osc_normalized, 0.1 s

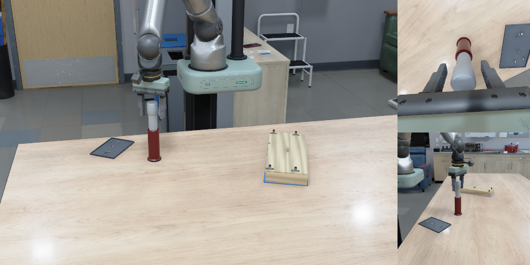R 465 -275 167, -1 1 -100, -50 -86 0, 60. Base. Camera 2040 -420 771, -90 17 -39, 19 98 0

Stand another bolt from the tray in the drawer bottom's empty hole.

[-0.003, 0.002, 0.122, 0.000, 0.000, 0.000, -0.09, 0.000, 0.000, 0.000]
